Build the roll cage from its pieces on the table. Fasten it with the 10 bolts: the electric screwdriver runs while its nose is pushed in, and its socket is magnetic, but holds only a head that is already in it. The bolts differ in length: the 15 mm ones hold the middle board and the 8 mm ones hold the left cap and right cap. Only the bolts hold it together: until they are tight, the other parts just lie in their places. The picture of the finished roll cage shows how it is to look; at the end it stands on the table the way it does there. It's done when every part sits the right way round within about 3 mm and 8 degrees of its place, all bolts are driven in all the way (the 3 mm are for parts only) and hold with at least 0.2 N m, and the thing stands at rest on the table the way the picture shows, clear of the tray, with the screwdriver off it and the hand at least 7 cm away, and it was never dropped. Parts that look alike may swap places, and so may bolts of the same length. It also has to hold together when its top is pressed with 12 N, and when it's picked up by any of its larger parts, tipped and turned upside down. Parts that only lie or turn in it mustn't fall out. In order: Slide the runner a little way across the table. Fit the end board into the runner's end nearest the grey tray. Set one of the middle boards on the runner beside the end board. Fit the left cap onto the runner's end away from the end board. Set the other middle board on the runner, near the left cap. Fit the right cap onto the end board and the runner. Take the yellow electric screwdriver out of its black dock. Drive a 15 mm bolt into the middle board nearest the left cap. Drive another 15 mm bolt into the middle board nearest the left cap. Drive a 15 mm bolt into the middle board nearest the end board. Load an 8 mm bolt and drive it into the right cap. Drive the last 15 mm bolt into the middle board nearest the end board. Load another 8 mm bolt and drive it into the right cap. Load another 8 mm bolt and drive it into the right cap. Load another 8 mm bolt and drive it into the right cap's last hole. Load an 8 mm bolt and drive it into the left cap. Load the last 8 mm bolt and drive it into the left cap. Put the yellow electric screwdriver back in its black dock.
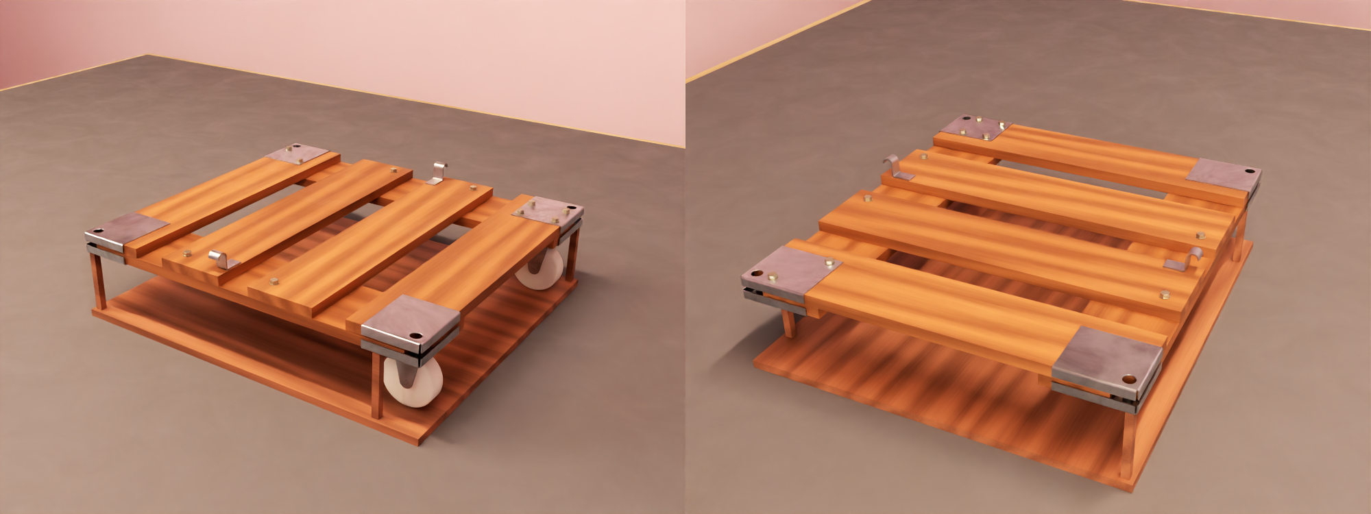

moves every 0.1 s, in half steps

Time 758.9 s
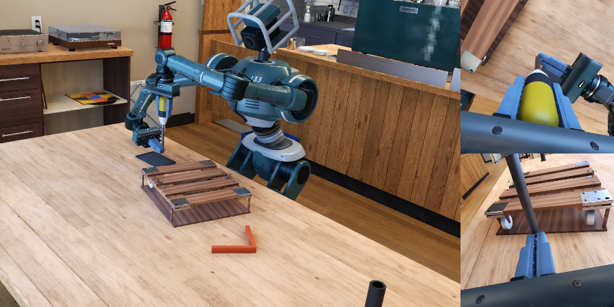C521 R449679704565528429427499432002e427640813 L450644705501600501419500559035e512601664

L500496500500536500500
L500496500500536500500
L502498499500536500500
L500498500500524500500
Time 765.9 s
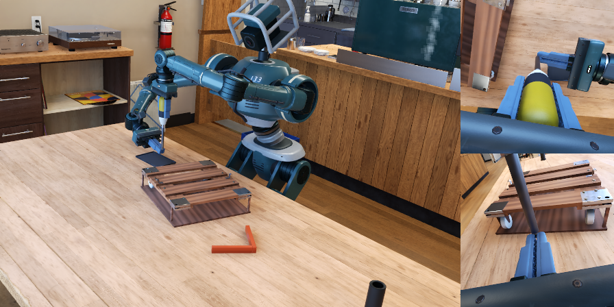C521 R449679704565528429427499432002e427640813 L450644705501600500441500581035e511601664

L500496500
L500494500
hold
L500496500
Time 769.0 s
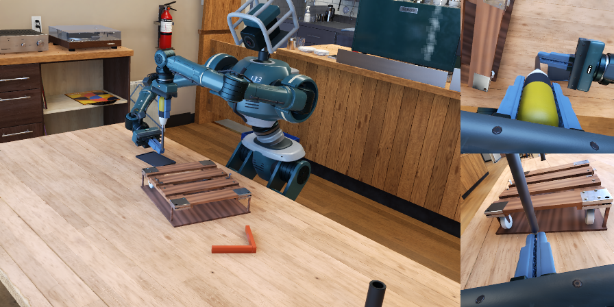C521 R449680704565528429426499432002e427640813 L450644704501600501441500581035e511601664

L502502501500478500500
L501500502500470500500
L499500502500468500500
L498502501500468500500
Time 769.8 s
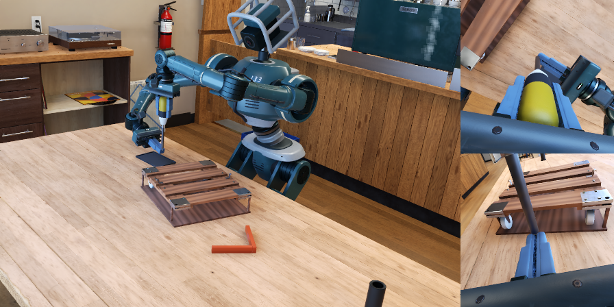C521 R449679704565528429427499432001e427640813 L450644705501600501413500549035e512601664

L500500500500468500500
L500498500500468500500
L500500500500468500500
L500500500500468500500
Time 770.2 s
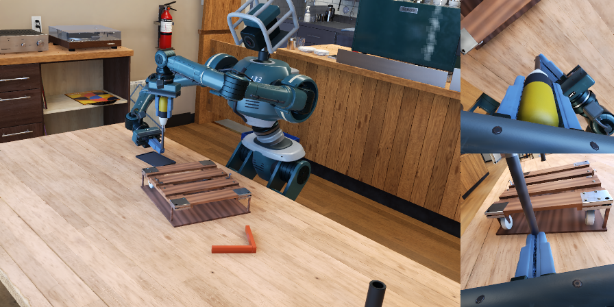C521 R449679704565528429427499432001e427640813 L450644705500600501404500527035e512600664

L500500500499468498500
L500500500499468498500
L500502500500468500500
L500500500500468500500
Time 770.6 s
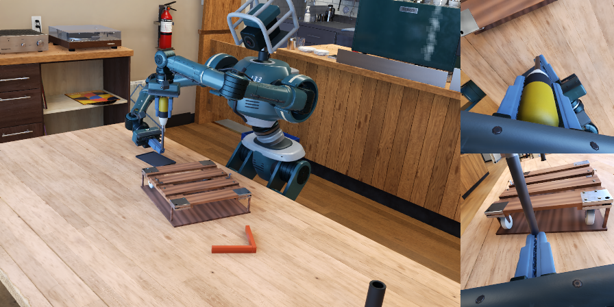C521 R449679704565528429427499432002e427640813 L449644705500600501400500504035e512600664

L500500500500468500500
L500500500500468500500
L500502500500468500500
L499502498500468500500
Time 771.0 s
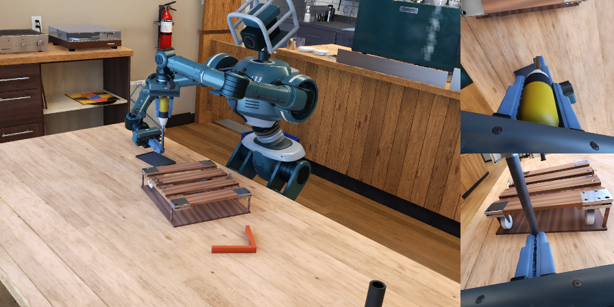C521 R449679704565528429427499432002e427640813 L449644705500600501402500481035e512599664

L500500500499468498500
L500500500499476498500
hold
hold
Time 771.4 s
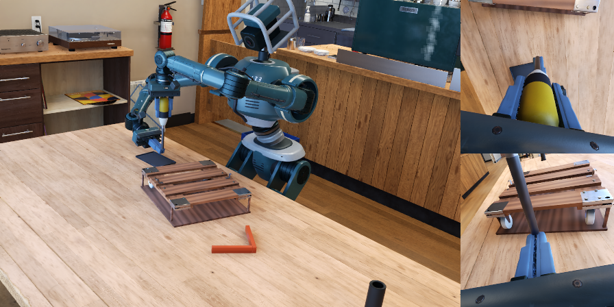C521 R449679704565528429427499432001e427640813 L449644705500600501406500465035e512599664

L502500499500500500500
hold
hold
Le496514501
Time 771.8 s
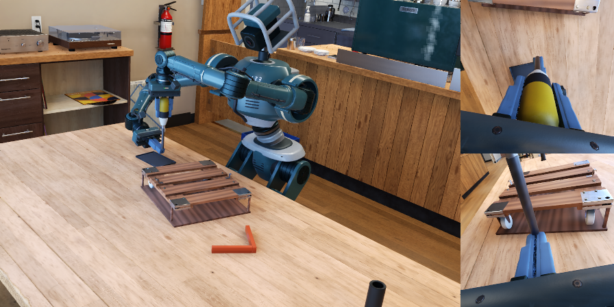C521 R449679704565528429427499432001e427640813 L449644705500600501406500465035e512599664

hold
hold
L500500500
hold
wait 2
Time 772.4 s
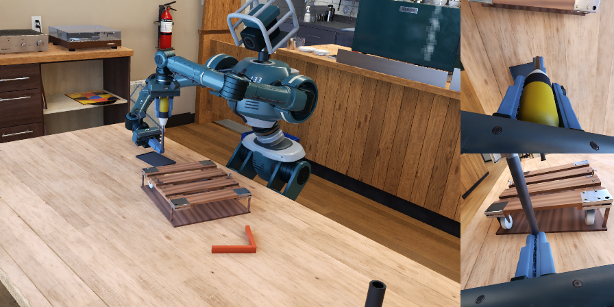C521 R449679704565528429427499432001e427641813 L449644705500600501406500465035e512600664

hold
hold
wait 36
R500500500500500500514
R500500500500500500509
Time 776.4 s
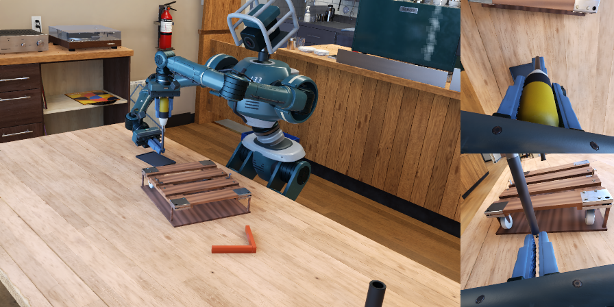C521 R449679704565528429427499432011e427641813 L449645704500600501406500465035e512600664

hold
hold
R499500502
R494498508
R489496513 L501496498
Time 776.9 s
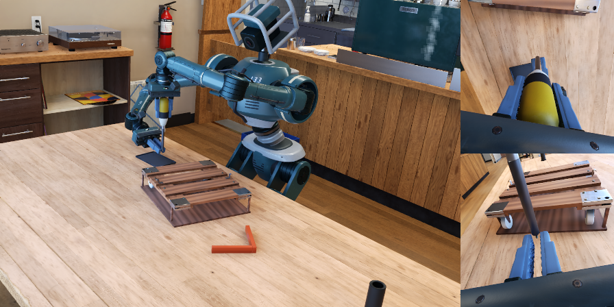C521 R449679705565528429427499432011e428641814 L449645705500600501406500465035e512601664

R481492522 L504496491500498500500
R478490525 L507494479500494500500
R479490523 L512494461500490500500
R484488517500500500540 L518490441500486500500
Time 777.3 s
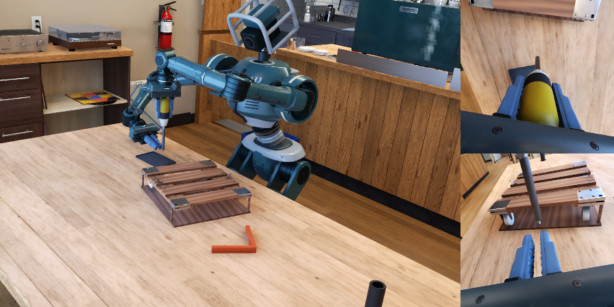C521 R445678709565528429426499432010e428639817 L450644702500600501408501462035e514600661

R488478516500500500540 L522486417500480500500
R488464516500500500540 L524484404500476500500
R483448521500498500538 L527484400499476498500
R476432526 L529484400498476499500
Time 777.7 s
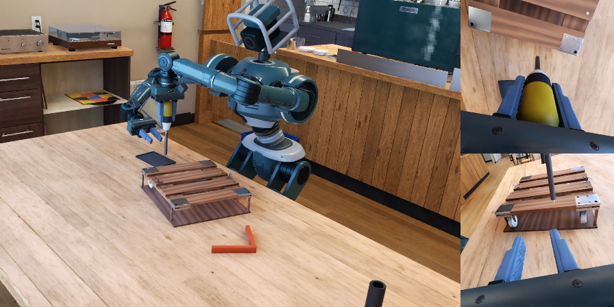C521 R442670713565528429427499432040e429635821 L455641681500600501415501447035e523600650

R470420532 L528482402498476499500
R468410534 L529482404500476500500
R469406536 L527484407500478500500
R470410534 L528486409500482500500
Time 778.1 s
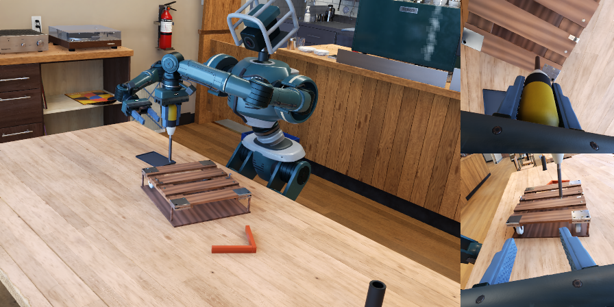C521 R436655719565528430427499432060e431628827 L461639663500600501424501435035e533599643

R471422529 L527490407498488501500
R474436524 L528494402498492501500
R484454515 L527502400
R490472509 L526506401
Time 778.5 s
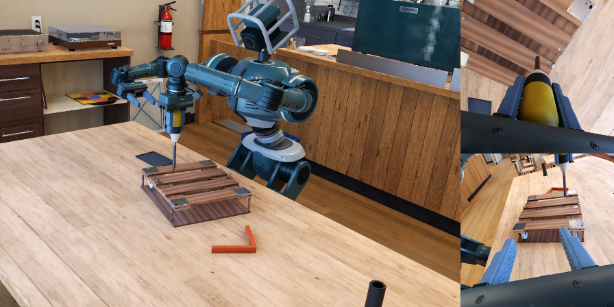C521 R430638725565528430427499432060e432624829 L467638641500600500430500429035e540600638

L527506400
L528504402
L527502407
L524502412
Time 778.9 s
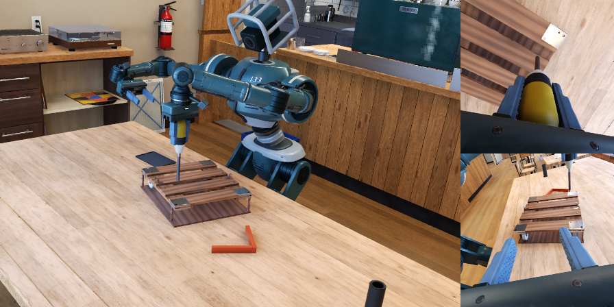C521 R430637726565528430427499432060e432624829 L473639620500600501430500429035e544602636

R500500500 L524502418
L521502429
L514502448
L506500471
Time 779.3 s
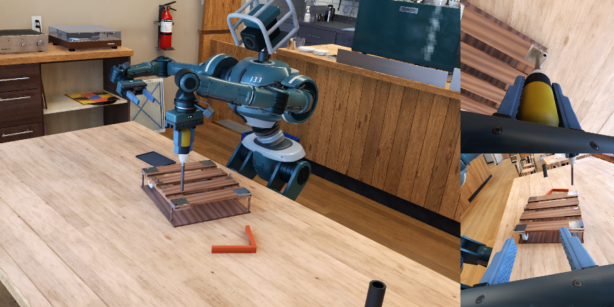C521 R430637726565528430427500432060e432624829 L477640605500600501430500429035e543602636

L501498487
hold
L500498500
hold
hold
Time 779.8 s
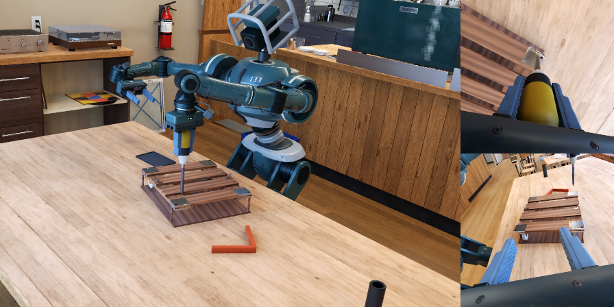C521 R430637726565528430427499432060e432624829 L477640603500600500430500429035e542602636

hold
hold
hold
hold
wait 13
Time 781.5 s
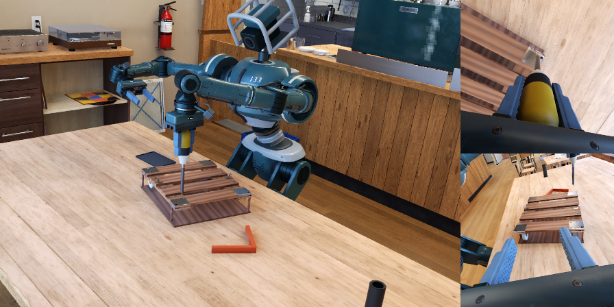C521 R430637726565528430427499432060e432624829 L477640603500600500430500429035e542602636

hold
hold
hold
hold
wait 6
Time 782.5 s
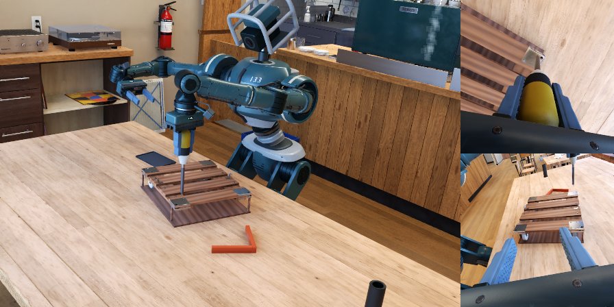C521 R430637726565528430427499432060e432624829 L477640603500600500430500429035e542602636

hold
hold
hold
hold
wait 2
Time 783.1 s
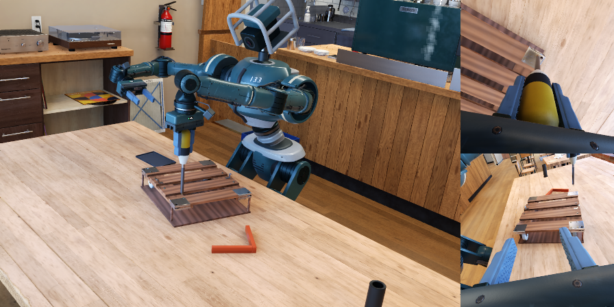C521 R430637726565528430427499432060e432624829 L477640603500600500430500429035e542602636

hold
hold
hold
hold
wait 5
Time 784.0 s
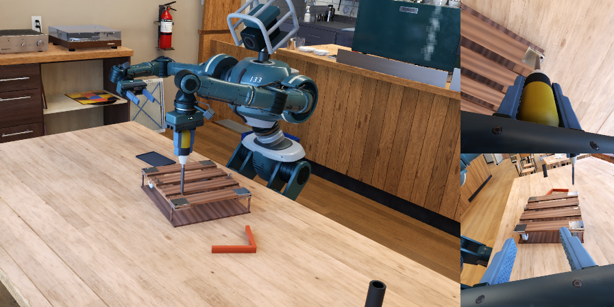C521 R430637726565528430427499432060e432624829 L477640603500600500430500429035e542602636

hold
hold
hold
hold
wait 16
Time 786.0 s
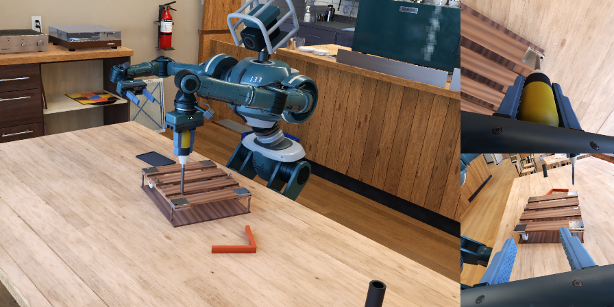C521 R430637726565528430427499432060e432624829 L477640603500600500430500429035e542602636

hold
hold
hold
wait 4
L495502497
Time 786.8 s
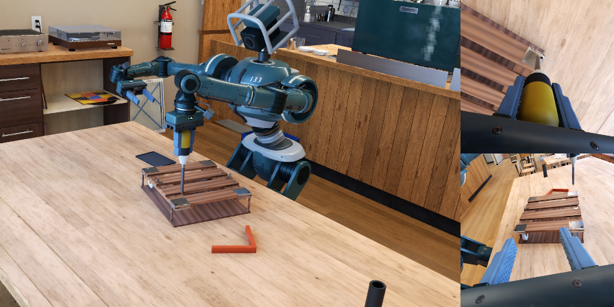C521 R430637726565528430427499432060e432624829 L477640603500600500430500429035e542602636

L488508493
L476516490
L471522486
L471526486
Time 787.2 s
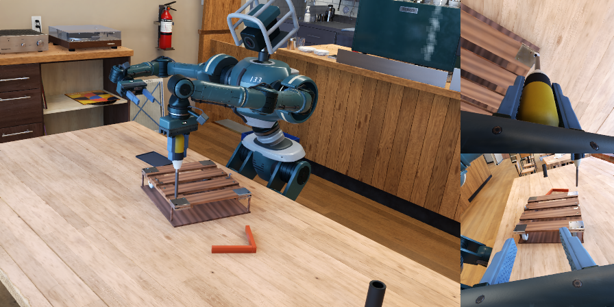C521 R430637726565528430427499432060e432624829 L472644600500600500430500429035e535603640

L476528488500498500500
L486526494
L495524497
L500518500
